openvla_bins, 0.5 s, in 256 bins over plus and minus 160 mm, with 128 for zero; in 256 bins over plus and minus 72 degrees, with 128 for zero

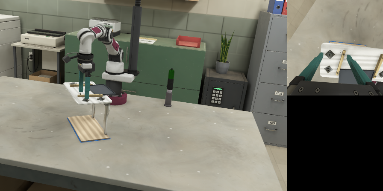R -261 -13 1370, -10 94 33, -44 -34 83, 80. Camera 669, 9 -94 -32

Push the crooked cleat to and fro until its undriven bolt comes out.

127 139 132 128 128 128 254
